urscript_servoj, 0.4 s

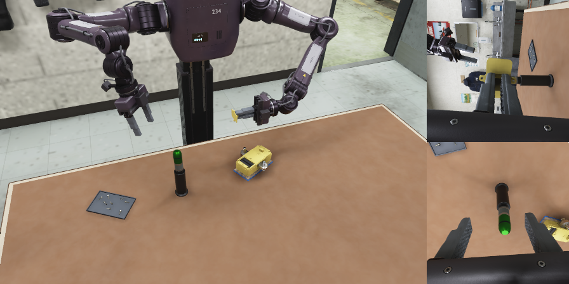R joints 120 74 -110 109 -81 15 76, 468 -325 1054, 16 20 -97, -77 64 0, 68. L joints 56 62 -99 107 5 45 138, 393 36 960, -1 -100 -1, 6 1 -100, 7. Torso joints 747. Base. Camera 1380 -376 1736, -72 23 -65, 31 95 -1
servoj([2.0979, 1.2877, -1.9151, 1.8999, -1.4207, 0.2563, 1.3244]) # right
rq_move(97) # right
servoj([0.9745, 1.0834, -1.7325, 1.8632, 0.0903, 0.7832, 2.4000]) # left
rq_move(239) # left
set_torso([0.747])
set_base([0.000, 0.000, 0.0000])

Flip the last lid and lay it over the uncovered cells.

servoj([2.0930, 1.2889, -1.9178, 1.9011, -1.4143, 0.2520, 1.3244]) # right
servoj([1.1443, 1.0788, -1.8544, 1.8620, -0.0006, 0.7216, 1.8845]) # left
rq_move(255) # left
set_torso([0.750])
set_base([0.000, 0.000, -0.0001])
